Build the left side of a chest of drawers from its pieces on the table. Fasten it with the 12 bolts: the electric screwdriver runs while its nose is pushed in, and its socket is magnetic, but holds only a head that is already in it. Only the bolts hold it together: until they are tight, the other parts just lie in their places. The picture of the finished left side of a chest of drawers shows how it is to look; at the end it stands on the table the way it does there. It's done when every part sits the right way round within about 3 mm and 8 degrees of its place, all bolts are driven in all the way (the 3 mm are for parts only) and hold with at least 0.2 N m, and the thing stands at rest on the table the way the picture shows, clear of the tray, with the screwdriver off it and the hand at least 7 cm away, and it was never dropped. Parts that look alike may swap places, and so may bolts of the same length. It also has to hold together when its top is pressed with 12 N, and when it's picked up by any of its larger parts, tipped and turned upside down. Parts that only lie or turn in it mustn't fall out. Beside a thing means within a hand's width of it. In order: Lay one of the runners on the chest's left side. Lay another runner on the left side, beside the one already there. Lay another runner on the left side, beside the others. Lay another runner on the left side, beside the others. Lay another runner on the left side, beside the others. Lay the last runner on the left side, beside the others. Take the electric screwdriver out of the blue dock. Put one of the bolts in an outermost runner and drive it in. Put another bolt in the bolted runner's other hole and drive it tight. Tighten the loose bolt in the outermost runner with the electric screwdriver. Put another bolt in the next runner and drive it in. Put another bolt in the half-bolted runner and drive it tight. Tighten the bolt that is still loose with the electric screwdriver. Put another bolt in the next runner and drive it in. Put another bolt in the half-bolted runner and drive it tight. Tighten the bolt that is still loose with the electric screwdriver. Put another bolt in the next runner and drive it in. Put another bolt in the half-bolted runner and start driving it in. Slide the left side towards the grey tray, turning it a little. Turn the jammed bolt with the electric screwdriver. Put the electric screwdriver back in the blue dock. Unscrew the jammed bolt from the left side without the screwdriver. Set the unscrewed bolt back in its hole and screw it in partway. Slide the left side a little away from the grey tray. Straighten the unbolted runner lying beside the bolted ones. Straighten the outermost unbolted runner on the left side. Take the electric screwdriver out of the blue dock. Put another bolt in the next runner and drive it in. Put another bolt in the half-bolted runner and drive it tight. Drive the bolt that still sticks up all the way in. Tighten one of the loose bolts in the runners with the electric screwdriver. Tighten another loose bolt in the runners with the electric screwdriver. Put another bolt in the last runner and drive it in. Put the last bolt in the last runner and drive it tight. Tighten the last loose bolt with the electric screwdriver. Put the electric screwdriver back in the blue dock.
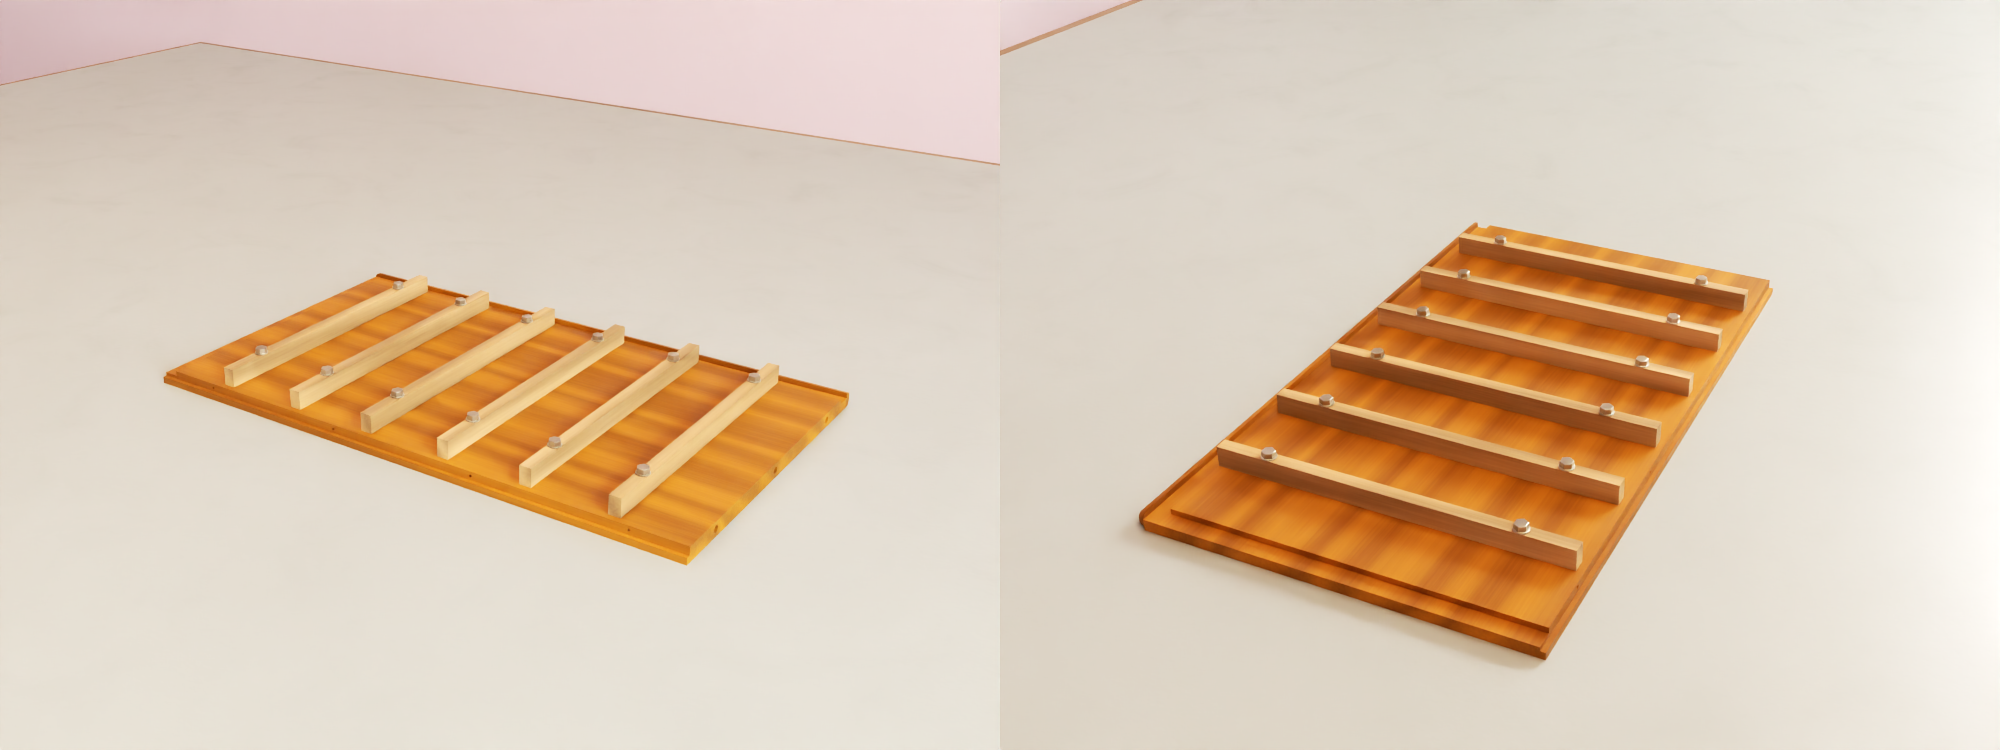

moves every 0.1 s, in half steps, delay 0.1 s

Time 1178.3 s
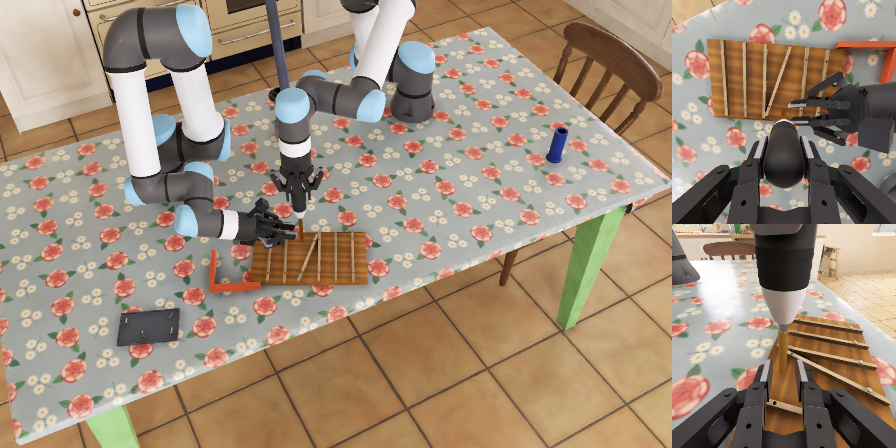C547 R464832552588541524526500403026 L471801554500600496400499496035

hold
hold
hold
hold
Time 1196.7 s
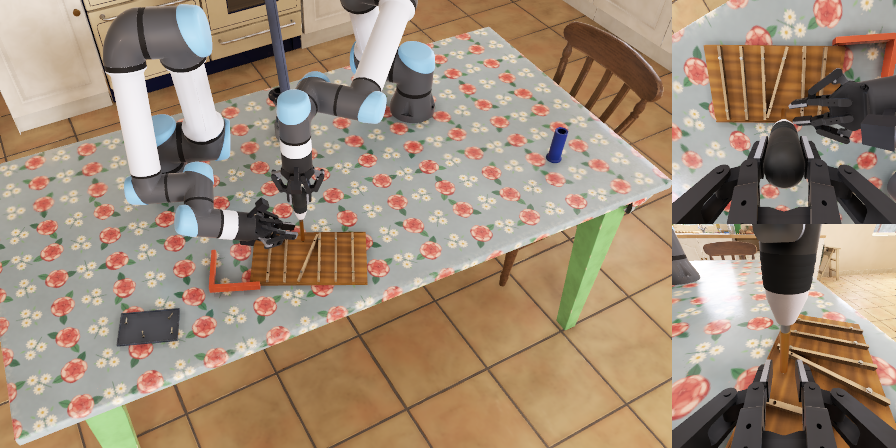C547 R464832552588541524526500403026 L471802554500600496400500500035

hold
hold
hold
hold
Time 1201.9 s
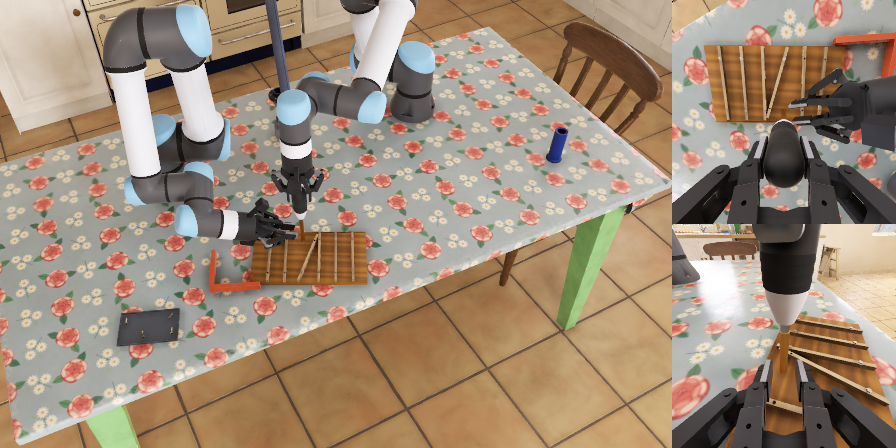C547 R464832552588541524526500403026 L471802554500600496400500500035

hold
hold
hold
hold
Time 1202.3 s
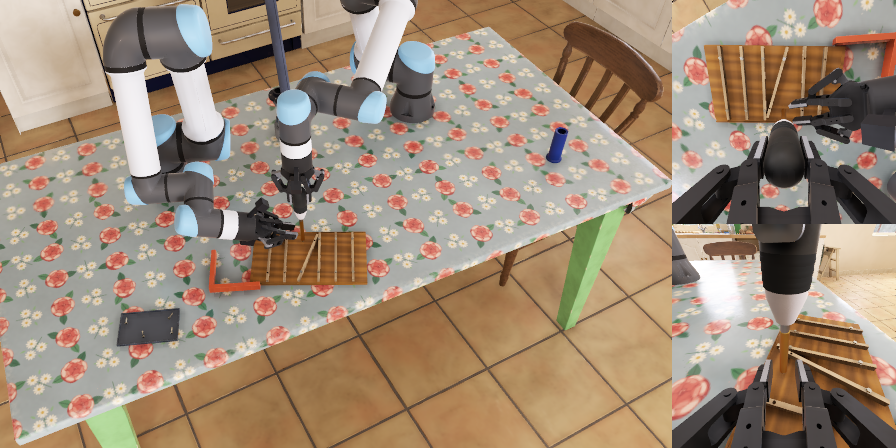C547 R464832552588541524526500403026 L471802554500600496400500500035

hold
hold
hold
hold
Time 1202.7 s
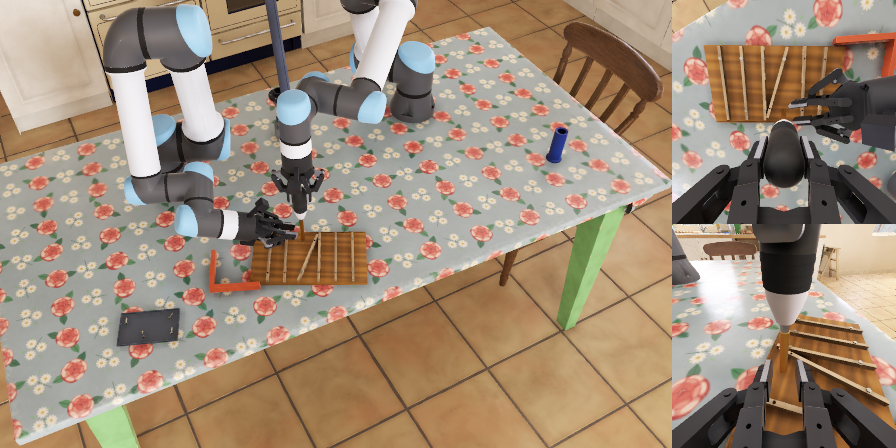C547 R464832552588541524526500403026 L471802554500600496400500500035

hold
hold
hold
hold
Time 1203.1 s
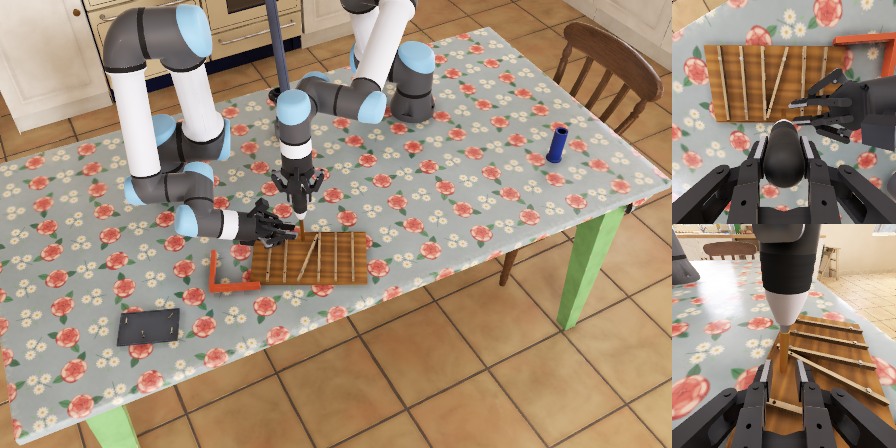C547 R464832552588541524526500403026 L471802554500600496400500500035

hold
R506502501
R518506504
R525510507
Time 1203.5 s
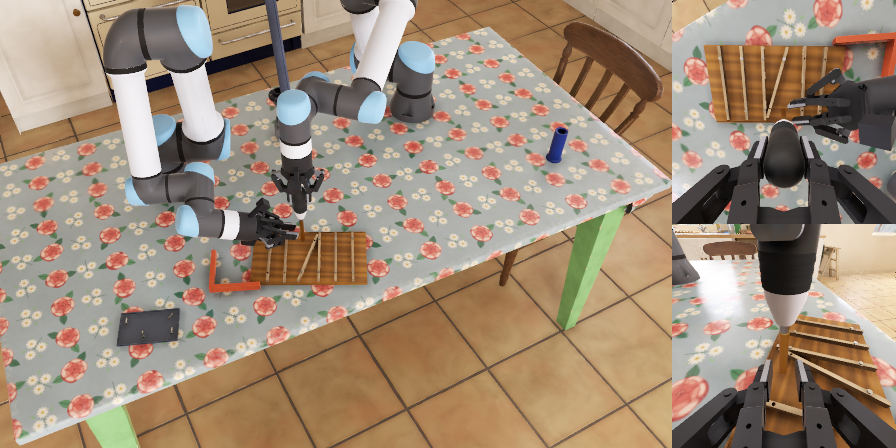C547 R465832552588541524526500403026 L471802554500600496400500500035

R525512507
R521510507
R517508505
R512506503
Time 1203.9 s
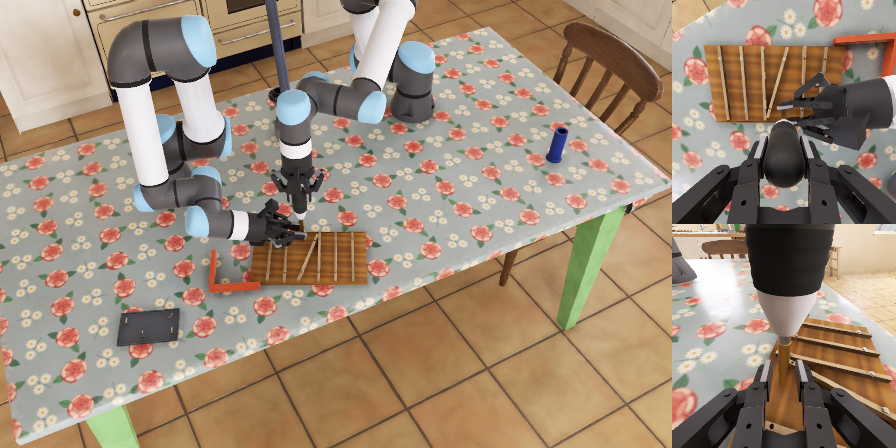C547 R471834554588541524526500403026 L471802554500600496400500500035

hold
hold
hold
R500500500500500500490
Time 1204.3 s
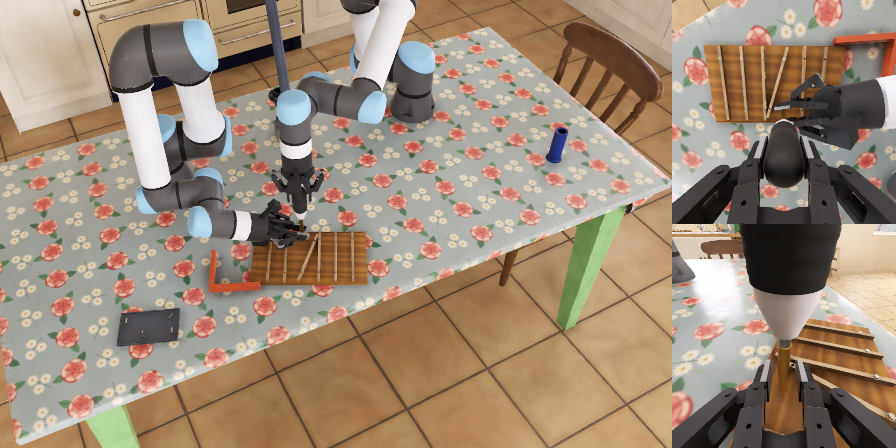C547 R472835554588541524526500403026 L471802554500600496400500500035

hold
hold
hold
hold
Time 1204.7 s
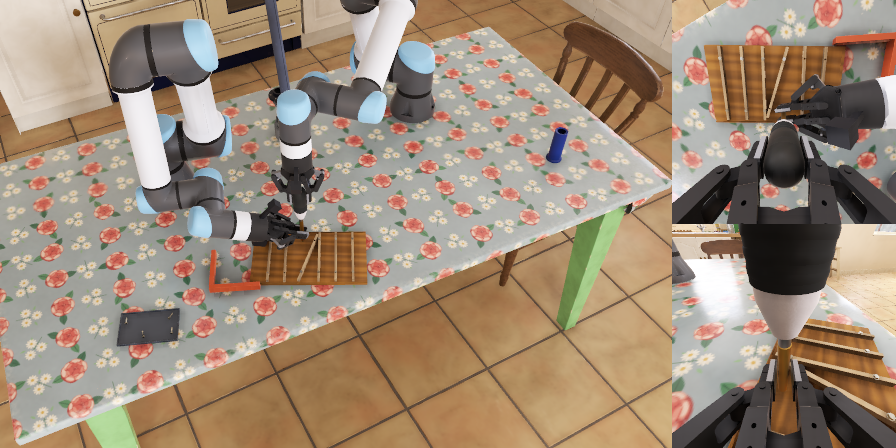C547 R472835554588541524526500403016 L471802554500600496400500500035

hold
hold
hold
hold
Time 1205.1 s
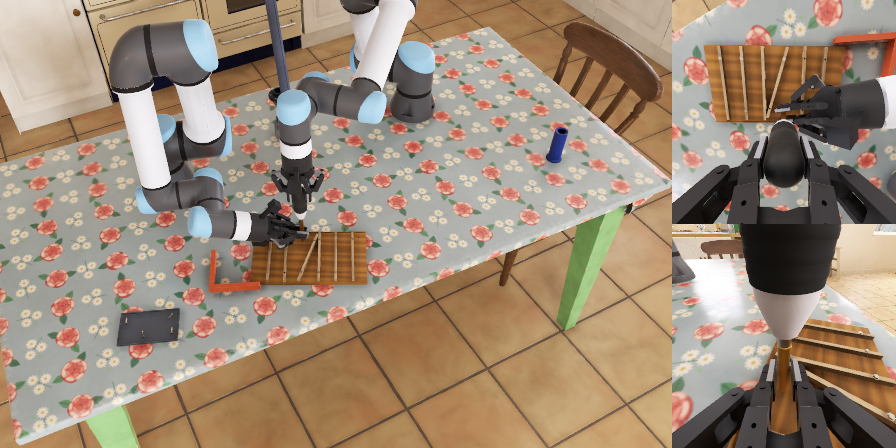C547 R472835554588541524526500403016 L471802554500600496400500500035

hold
hold
hold
hold
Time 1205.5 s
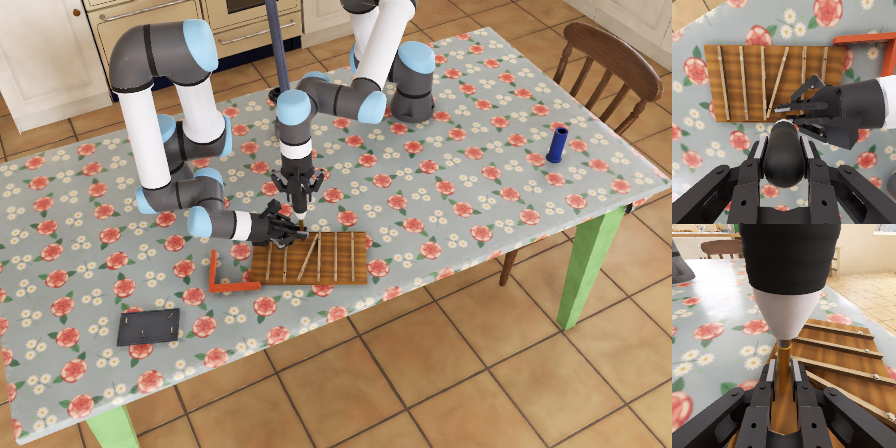C547 R472835554588541524526500403016 L471802554500600496400500500035

hold
hold
hold
hold
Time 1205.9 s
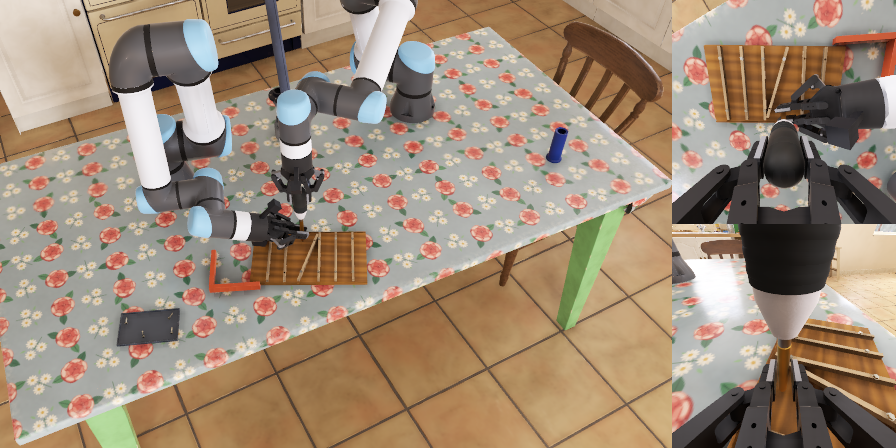C547 R472835554588541524526500403016 L471802554500600496400500500035

hold
hold
R500500500500500500497
R500500500500500500507
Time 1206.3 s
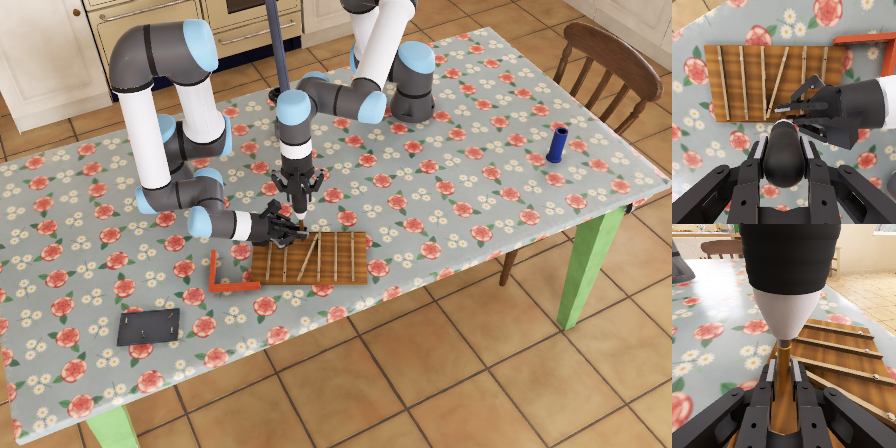C547 R472835554588541524526500403015 L471802554500600496400500500035

hold
hold
R500500500500500500487
hold
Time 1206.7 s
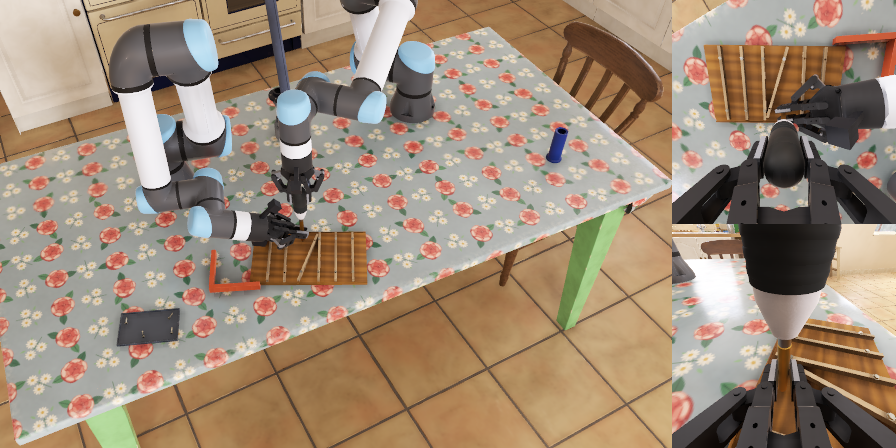C547 R472835554588541524526500403013 L471802554500600496400500500035

hold
L498502499
hold
hold
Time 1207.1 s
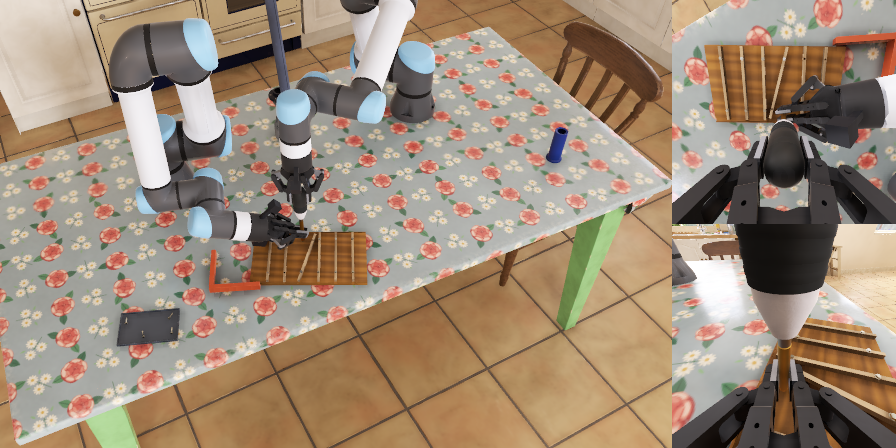C547 R472835554588541524526501403010 L471802554500600496400500500035

hold
L501502498
hold
hold
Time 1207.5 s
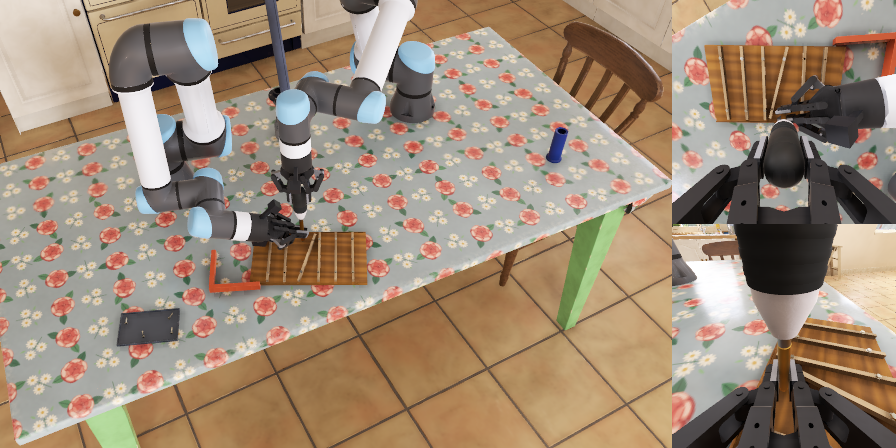C547 R472835554588541525526502404009 L471802554500600496400500500035

hold
hold
hold
hold
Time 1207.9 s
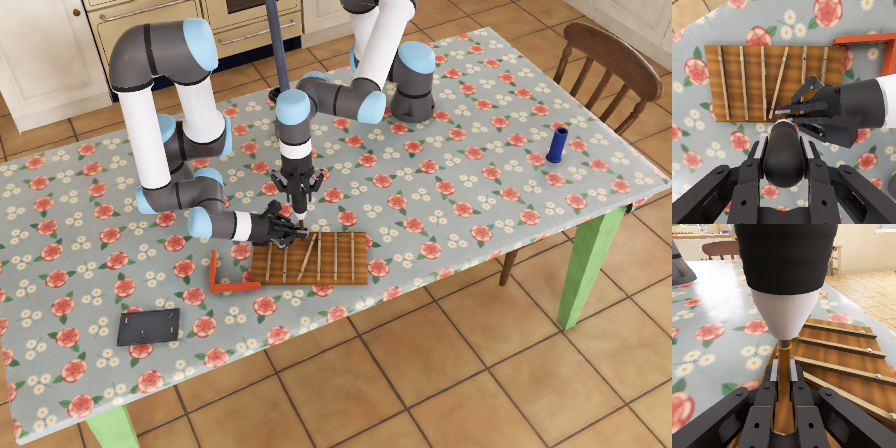C547 R472835554588541525526502404009 L471802554500600496400500500035

R500500500496496498500
R500500500496492498500
R500500500496492500500
R500500500496492500500
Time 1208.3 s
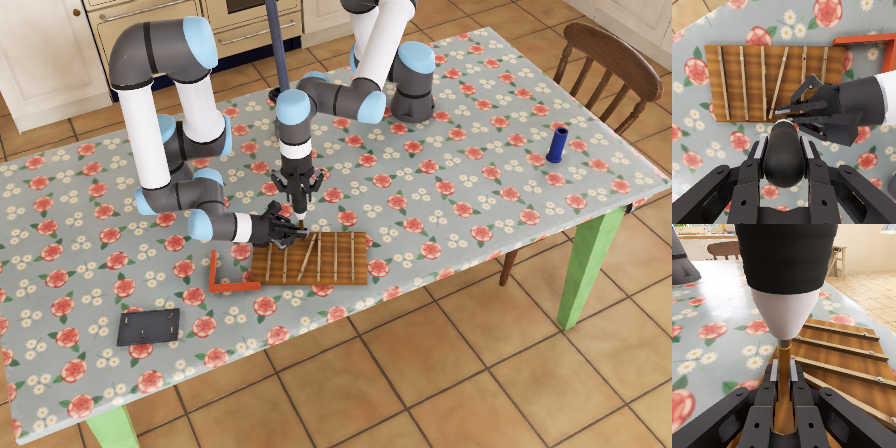C547 R472835554587541528530501405010 L471802554500600496400500500035

R500500500496490500500
R500498500496490500500
R500498500496492500500
R500498500497492501500
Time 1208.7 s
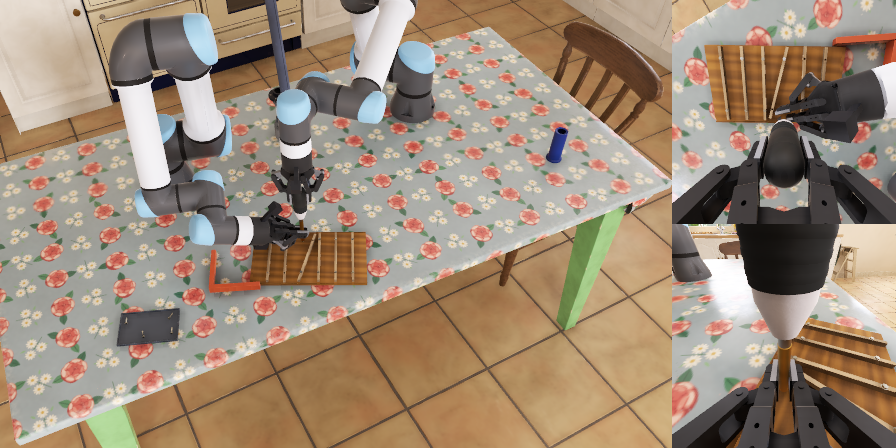C547 R472835554585541533536501407010 L471802554500600496400500500035

R500498500497490501500
R500498500496492500500
hold
R500498500496498498500
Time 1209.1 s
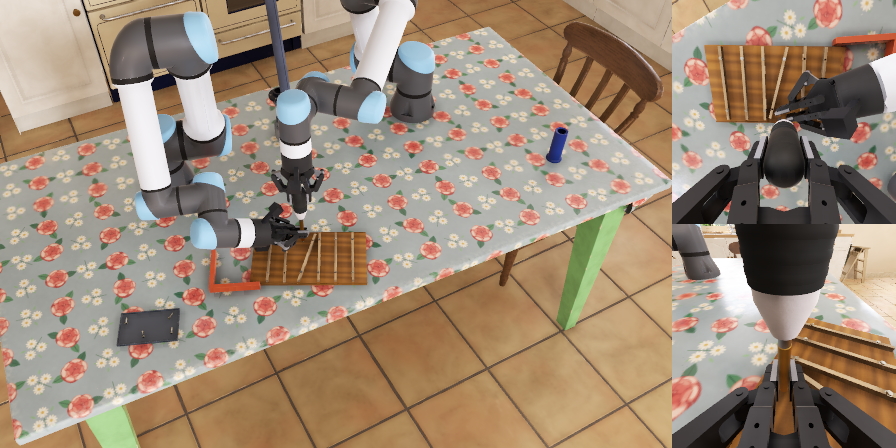C547 R472835554583541538542501409010 L471802554500600496400500500035

hold
hold
hold
hold
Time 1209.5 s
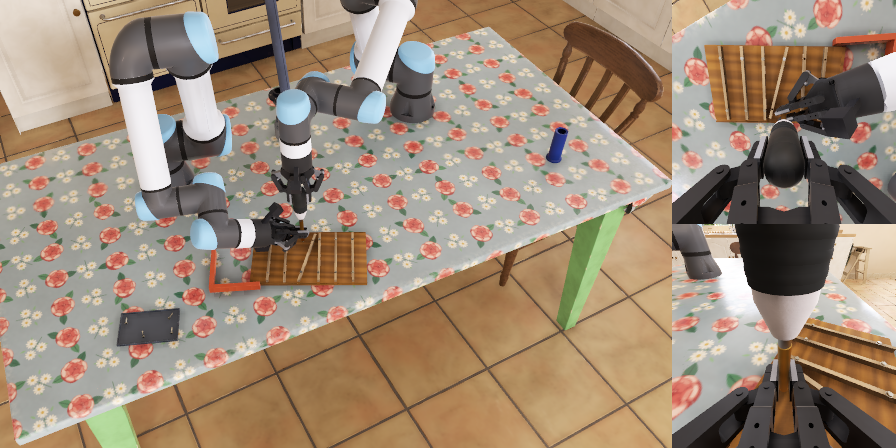C547 R472835554583541539542501409010 L471802554500600496400500500035

R500500500498498499500
R500500500498492499500
R500500500496488498500
R500500500496486498500
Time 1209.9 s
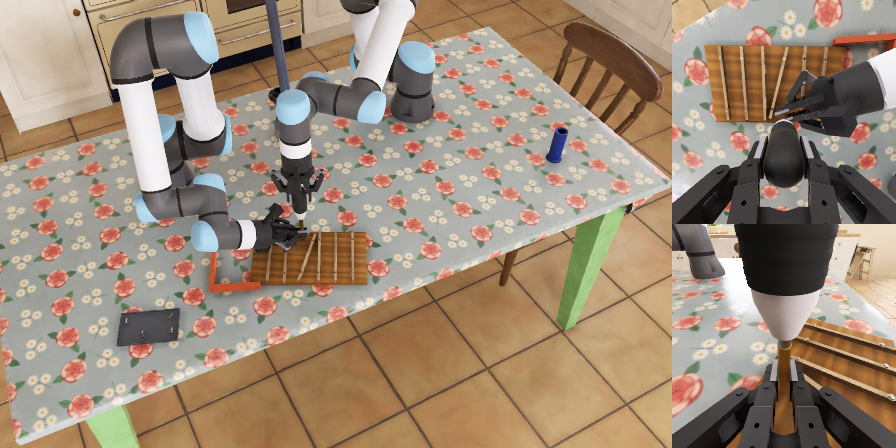C547 R472835554581541542546501411010 L471802554500600496400500500035

R500500500496486500500
R500500500497486501500
R500500500498486499500
R500498500496486498500
